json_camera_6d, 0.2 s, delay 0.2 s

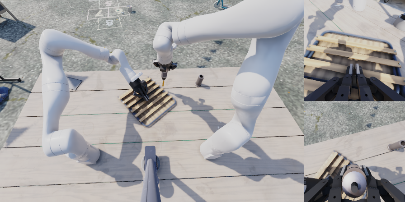R 79 -198 809, 10 11 99, 97 19 -12, 38. L -42 -26 911, 55 78 30, -62 62 -48, 6. Camera 811, 0 -52 -85
{"right": {"position": [0.079, -0.198, 0.809], "rotation": [0.206, -0.974, 0.090, 0.973, 0.194, -0.123], "gripper": 0.038}, "left": {"position": [-0.042, -0.026, 0.911], "rotation": [0.558, -0.077, -0.826, -0.620, 0.623, -0.477], "gripper": 0.006}}

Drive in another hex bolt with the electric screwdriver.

{"right": {"position": [0.078, -0.199, 0.808], "rotation": [0.206, -0.974, 0.090, 0.973, 0.194, -0.123], "gripper": 0.028}, "left": {"position": [-0.043, -0.024, 0.915], "rotation": [0.565, -0.075, -0.822, -0.617, 0.623, -0.481], "gripper": 0.008}}
